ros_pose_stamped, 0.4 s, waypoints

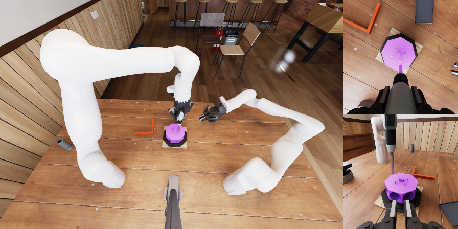R 416 -175 160, -32 89 -33, 94 34 0, 12. L 330 -22 283, 0 0 -100, 50 -87 0, 34. Camera -85 4 819, 62 3 -79, 5 -100 0
right_pose: {position: {x: 0.4161, y: -0.1750, z: 0.1603}, orientation: {x: -0.468, y: -0.669, z: -0.330, w: 0.474}}
right_gripper: {position: 0.0119}
left_pose: {position: {x: 0.3298, y: -0.0219, z: 0.2829}, orientation: {x: -0.966, y: -0.258, z: 0.001, w: 0.000}}
left_gripper: {position: 0.0342}

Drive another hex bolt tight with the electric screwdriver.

right_pose: {position: {x: 0.4162, y: -0.1747, z: 0.1600}, orientation: {x: -0.468, y: -0.669, z: -0.330, w: 0.474}}
left_pose: {position: {x: 0.3317, y: -0.0198, z: 0.2709}, orientation: {x: -0.966, y: -0.258, z: 0.001, w: 0.000}}
left_gripper: {position: 0.0244}
